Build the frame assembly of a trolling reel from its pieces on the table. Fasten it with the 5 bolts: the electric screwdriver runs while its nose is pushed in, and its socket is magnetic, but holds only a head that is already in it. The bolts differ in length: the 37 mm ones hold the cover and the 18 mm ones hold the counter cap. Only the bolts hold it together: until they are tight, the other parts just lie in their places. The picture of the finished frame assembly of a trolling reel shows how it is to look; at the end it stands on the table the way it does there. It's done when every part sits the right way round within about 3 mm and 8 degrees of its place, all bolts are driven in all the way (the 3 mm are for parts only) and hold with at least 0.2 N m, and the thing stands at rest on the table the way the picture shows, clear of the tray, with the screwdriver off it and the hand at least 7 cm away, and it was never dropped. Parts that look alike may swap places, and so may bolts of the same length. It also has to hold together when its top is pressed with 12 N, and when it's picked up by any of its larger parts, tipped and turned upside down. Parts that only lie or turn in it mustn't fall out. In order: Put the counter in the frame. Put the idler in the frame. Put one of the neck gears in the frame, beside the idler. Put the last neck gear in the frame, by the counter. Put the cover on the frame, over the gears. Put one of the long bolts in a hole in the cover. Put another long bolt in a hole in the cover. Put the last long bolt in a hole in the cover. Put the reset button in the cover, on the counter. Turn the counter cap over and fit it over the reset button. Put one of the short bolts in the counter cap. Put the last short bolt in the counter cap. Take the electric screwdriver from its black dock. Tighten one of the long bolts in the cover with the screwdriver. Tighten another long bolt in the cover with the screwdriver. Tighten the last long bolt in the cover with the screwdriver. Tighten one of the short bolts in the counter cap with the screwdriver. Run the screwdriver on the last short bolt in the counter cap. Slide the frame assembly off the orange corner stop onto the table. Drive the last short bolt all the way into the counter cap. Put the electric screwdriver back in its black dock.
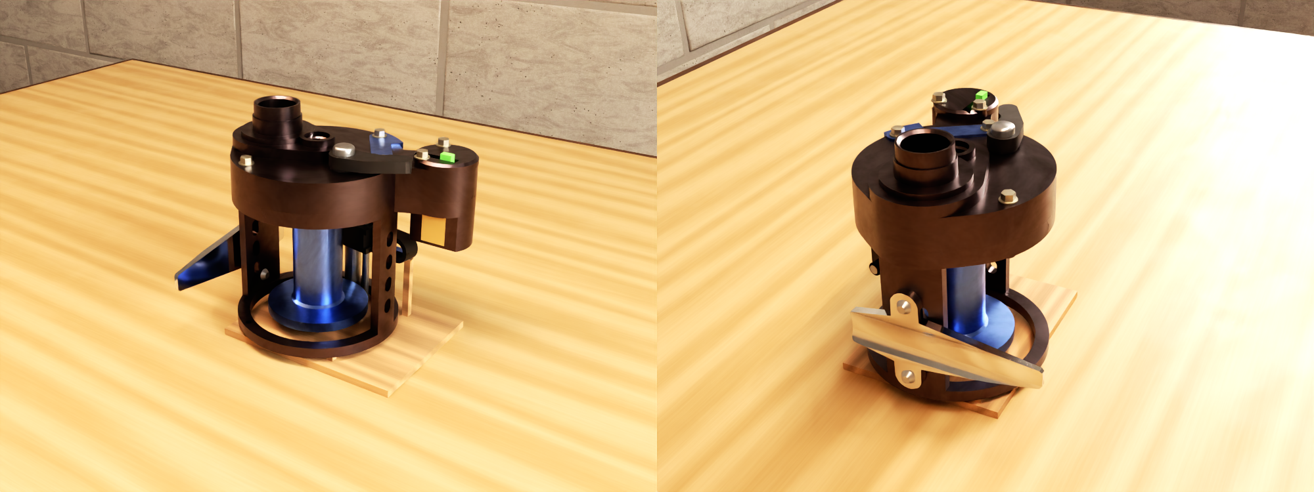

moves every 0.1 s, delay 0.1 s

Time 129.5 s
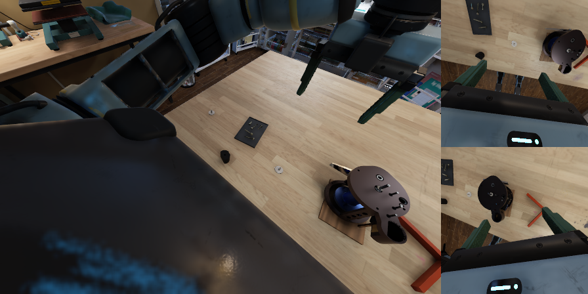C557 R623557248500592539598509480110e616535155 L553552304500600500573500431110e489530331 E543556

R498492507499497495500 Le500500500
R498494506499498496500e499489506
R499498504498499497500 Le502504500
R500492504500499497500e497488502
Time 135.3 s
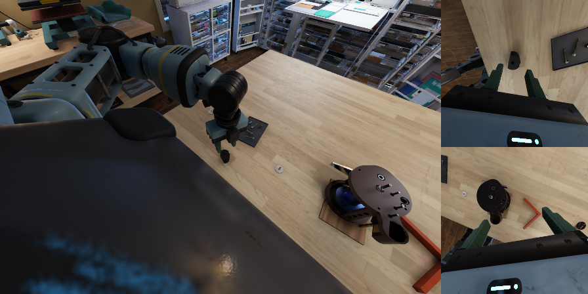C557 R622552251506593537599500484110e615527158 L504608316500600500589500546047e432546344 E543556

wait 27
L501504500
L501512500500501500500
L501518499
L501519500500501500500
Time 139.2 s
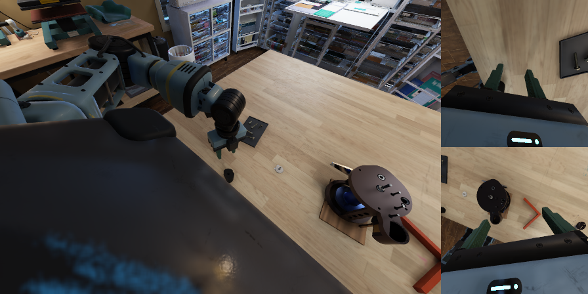C557 R622552251506593537599500484110e615527158 L505618316500600500590500544047e434550344 E543556

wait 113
L502497496
L505492490500501500500
L508486482
L511481474500502500500
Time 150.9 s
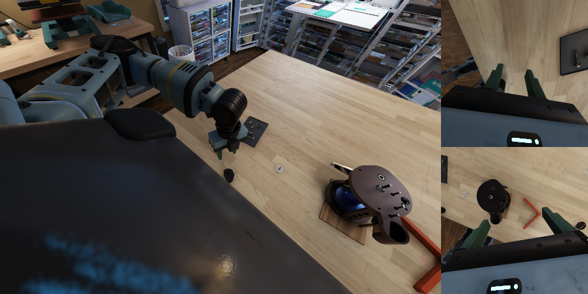C557 R622552251506593537599500484110e615527157 L506616313500600500590500544047e437549345 E543556

L513478471
L514477470500502500500e532489501
L514478471500502501500
L512480473500502501500
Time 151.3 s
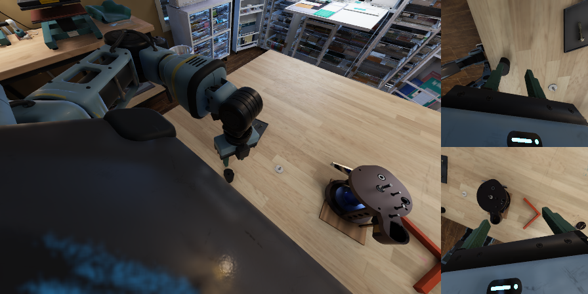C557 R621551250506593537599500484110e615527158 L512606300500600500591500541047e450544345 E543556

L510484478499502500500
L507489485
L504493492
hold
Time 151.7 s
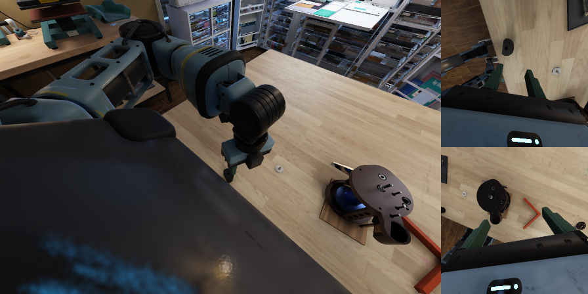C557 R621551250506593537599500484110e615527158 L516599292499600499592501539047e458542344 E543556

hold
L500501500
hold
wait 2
B496504500
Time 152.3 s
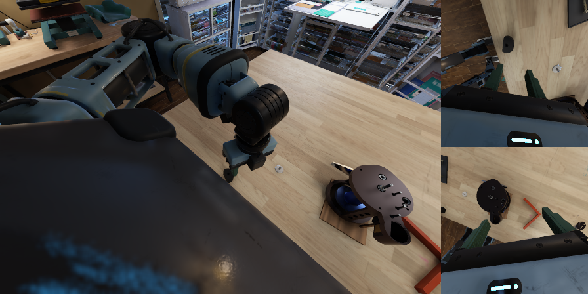C557 R621551250506593537599500484110e615527158 L516599292499600499592501539047e458542344 E543556

B490510500
B488512500
B492508500
B497505500
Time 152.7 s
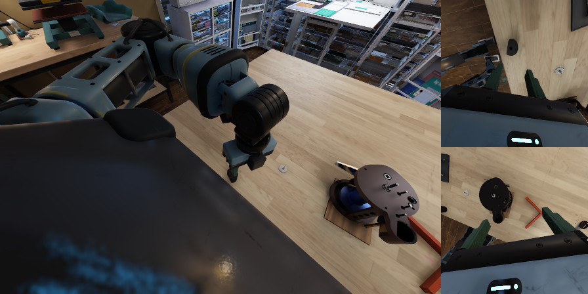C557 R622551250506593537599500484110e616527158 L516599292500600499592501539047e459542344 E543556

B500508500
B501512500
B501513500
hold
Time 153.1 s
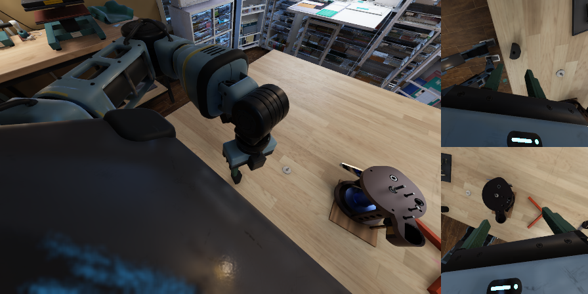C557 R621551250506593537599500484110e615527158 L516599291499600499592501539047e458542344 E543556

hold
hold
hold
L499500501
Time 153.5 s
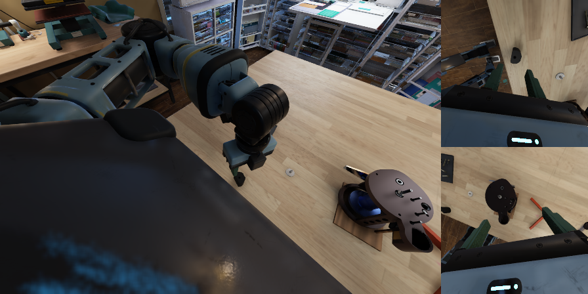C556 R621551251506593537599500484110e615527158 L516599292499600499592501539047e458542344 E543556

hold
hold
hold
hold
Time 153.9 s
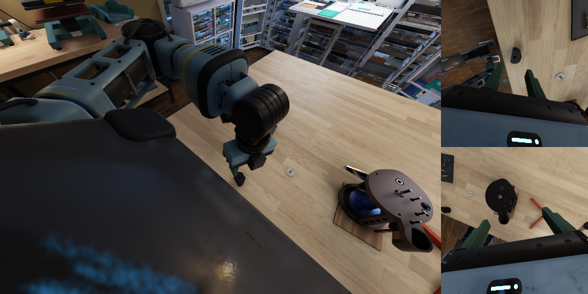C557 R621551250506593537599500484110e615527158 L516599292499600499592501539047e458542344 E543556

hold
hold
hold
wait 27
L500505501
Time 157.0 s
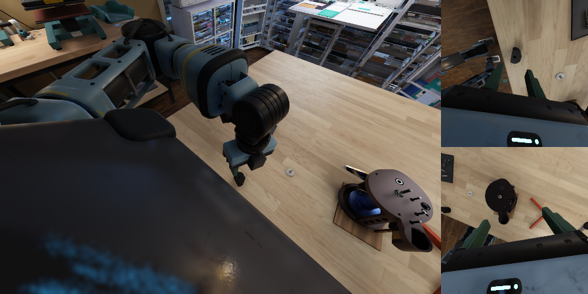C557 R621551250506593537599500484110e615527158 L516599292499600499592501539047e458542344 E543556

L501512502500499500500
L501516503500498500500
L501516504
L500511503500499500500
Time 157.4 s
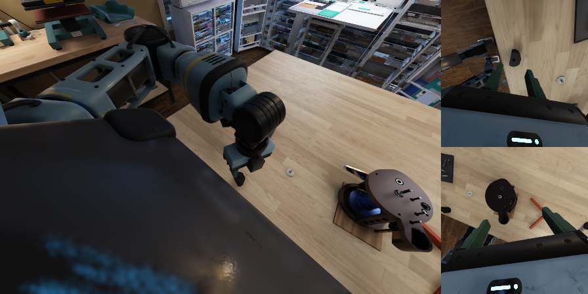C557 R621551250506593537599500484110e615527158 L516605293499600499591501541047e458546344 E543556

L500504501
hold
hold
L500500500
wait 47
L500505500
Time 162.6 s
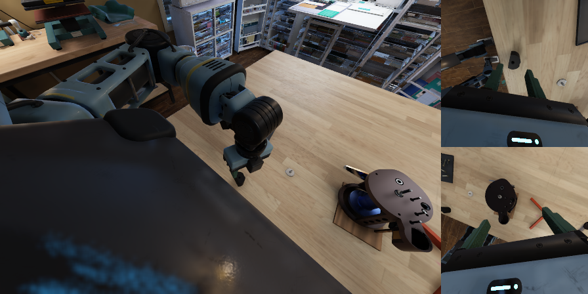C557 R621551250506593537599500484110e615527158 L516606293499600499591501541047e457546344 E543556

L500511500
L500515500
L500515500
L500513500
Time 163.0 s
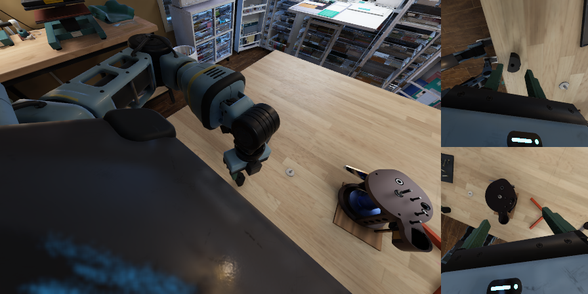C557 R621551250506593537599500484110e615527158 L516612293499600499591501541047e458550344 E543556

L500512500
L500511500
L500510500
L500507500
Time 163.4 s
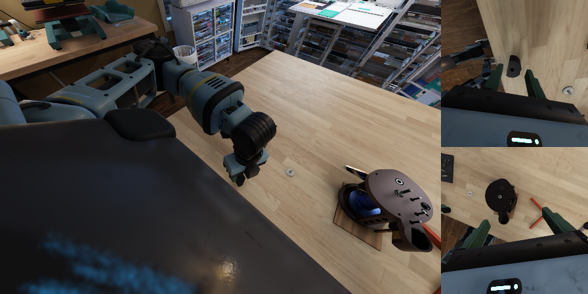C557 R621551250506593537599500484110e615527158 L516617293499600499591501541047e457553343 E543556

hold
L500500500
hold
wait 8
L500500500500500500460
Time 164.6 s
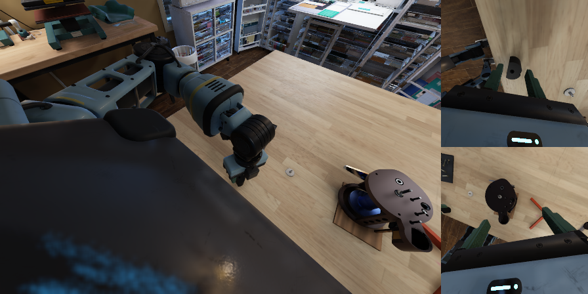C557 R621551250506593537599500484110e615527158 L516618293499600499591501541047e457553343 E543556

L500500500501500500460
L500500500501500500460
hold
hold
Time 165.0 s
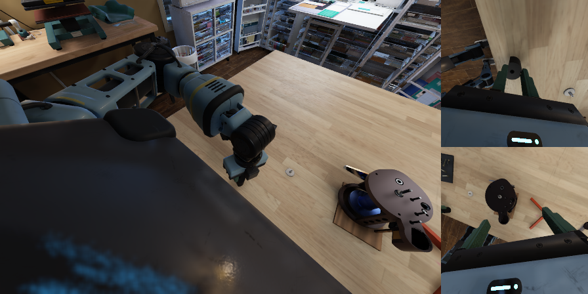C557 R621551250506593537599500484110e615527158 L516618293499600500591501541028e458553343 E543556

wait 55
L500498500e500495501
L501490500
L502481500500502500500
L507473501500506500500
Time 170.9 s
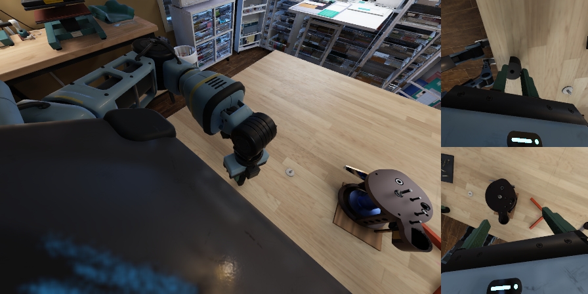C557 R621551250506593537599500484110e615527158 L517613293499600500592501540028e458550343 E543556

L514467502500511500500
L522466503500517500500
L527467503500521500500
L530467503500523500500e523479494
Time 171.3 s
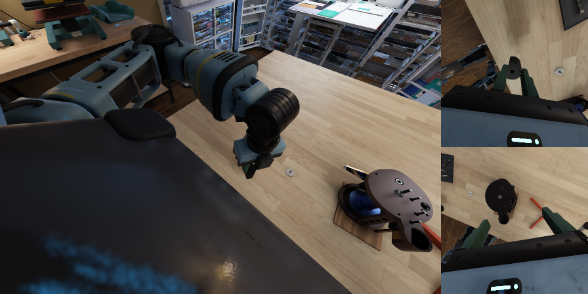C557 R622551250506593537599500484110e615527158 L525599294500600500598500517028e465542343 E543556

L531467502500524500500
L532467501500524500500
L532468501500523500500
L531468501500523500500
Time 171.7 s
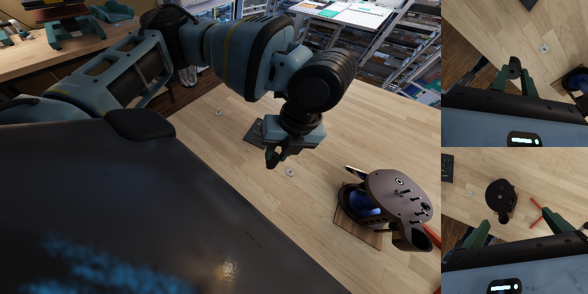C557 R621551250506593537599500484110e615527158 L539584295499600500598500481028e475534339 E543556

L530467502500524499500
L528469503500522499500
L524473503501519500500
L518480502501515500500
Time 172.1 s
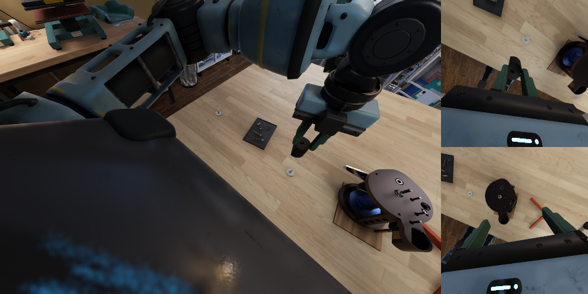C557 R621551250506593537599500484110e615527158 L552569296500600500585500448028e485528333 E543556

L512487502500510500500e508491494
L506494501
L501498501500501499500
L500501500
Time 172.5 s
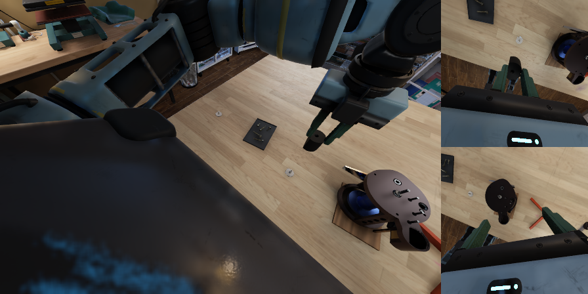C557 R622552251506593537599500484110e615527158 L554568296500600500582500442028e487527332 E543556

L500500500
hold
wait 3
B500498500
B500494500
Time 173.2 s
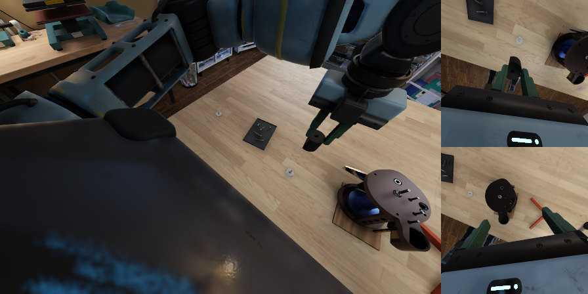C557 R622552251506593537599500484110e615527157 L554568296501600500582499443028e487527332 E543556

B500490500
B500486500
B500482500
B500478499
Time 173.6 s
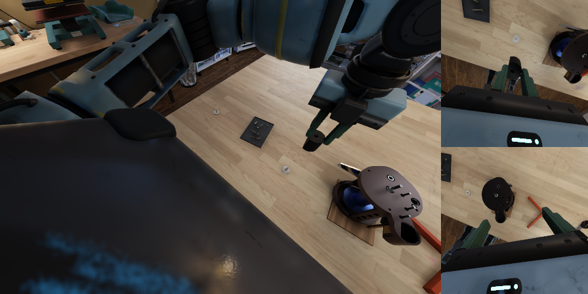C557 R622552251506593537599500484110e615527157 L554568296501600500582499443028e487527332 E543556

B500474499
B500471500
B500469500
B500467499
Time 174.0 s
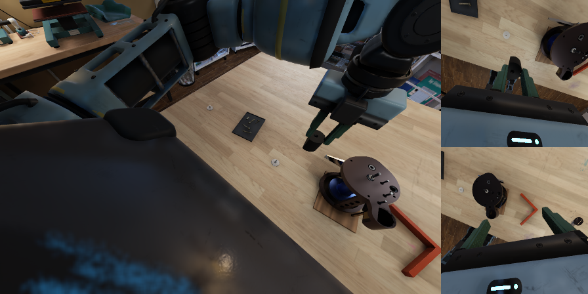C557 R622552251506593537599500484110e615527158 L554568296501600500582499443028e487527332 E543556

B500465499
B500464500
B500463500
B500463499
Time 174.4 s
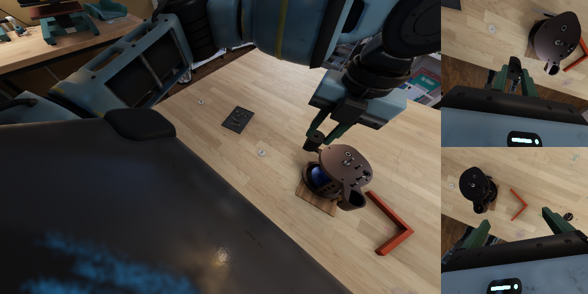C557 R622552251506593537599500484110e615527158 L554568296501600500582499443028e487527332 E543556

B500463499
B500463499
B500464500
B500466500
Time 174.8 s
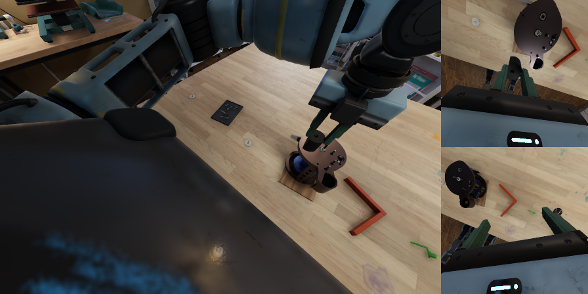C557 R622552251506593537599500484110e615527158 L554568296500600500582500443028e487527332 E543556

B500469499
B500472499
B500474500
B500477500
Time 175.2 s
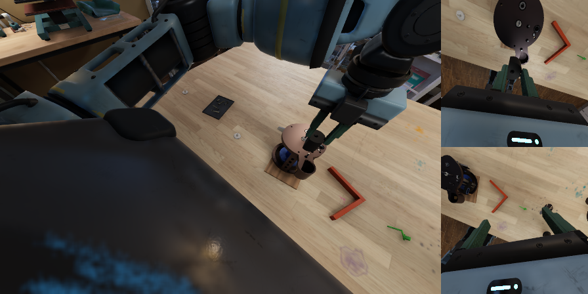C557 R622552251506593537599500484110e615527158 L554568296500600500582500443028e487527332 E543556

B500481500
B500485500
B500489500
B500493499
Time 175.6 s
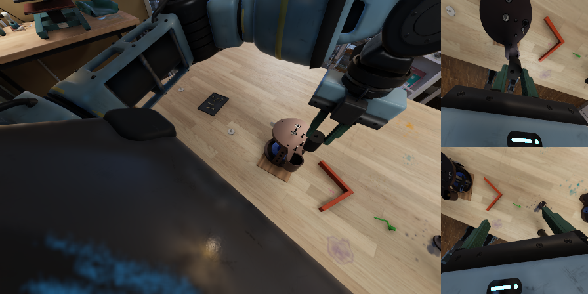C557 R622552251506593537599500484110e615527158 L554568296500600500582500443028e487527332 E543556

hold
hold
hold
hold
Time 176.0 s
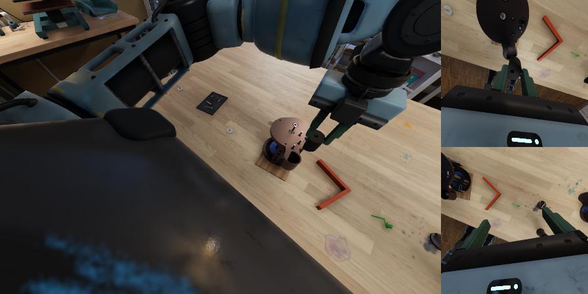C557 R622552251506593537599500484110e615527157 L554568296501600500582499443028e487527332 E543556

hold
hold
hold
hold
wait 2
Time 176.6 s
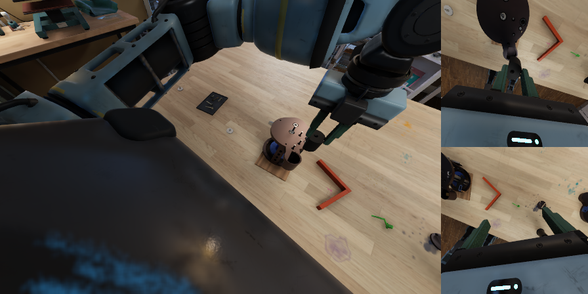C557 R622552251506593537599500484110e615527158 L554568296501600500582499443028e487527332 E543556

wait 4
L499504501
L498512503
L497519504
L496524504500499500500
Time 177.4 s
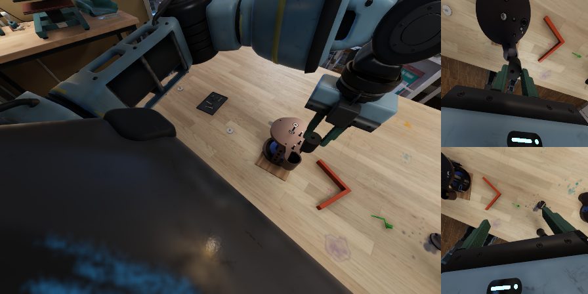C557 R622552251506593537599500484110e615527158 L554573297500600500582500443028e486530333 E543556

L497523503
L498518501
L499511500
L500505500
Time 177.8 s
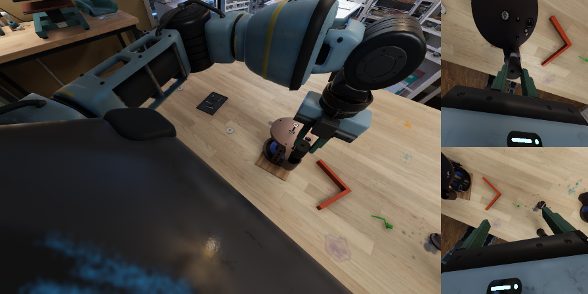C557 R622552251506593537599500484110e615527157 L553581298500600500582500443028e485535334 E543556

hold
hold
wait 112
L500501500
L500502499500500501500
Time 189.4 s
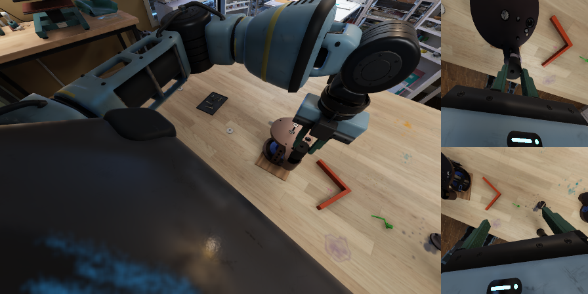C557 R622552251506593537599500484110e615527158 L553581298501600500582499443028e485535334 E543556

L501504499
L501505500
L500505500
L500505500
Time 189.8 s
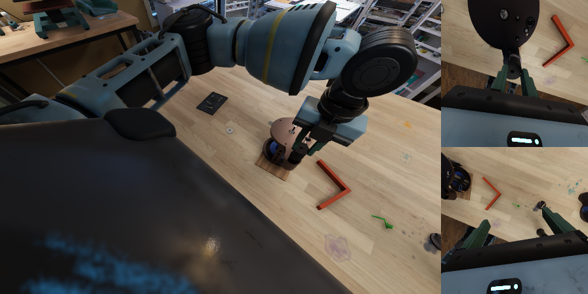C557 R622552251506593537599500484110e615527158 L553583298500600500582500443028e485536334 E543556

L500505500
L500505500
L499505500
L499506501
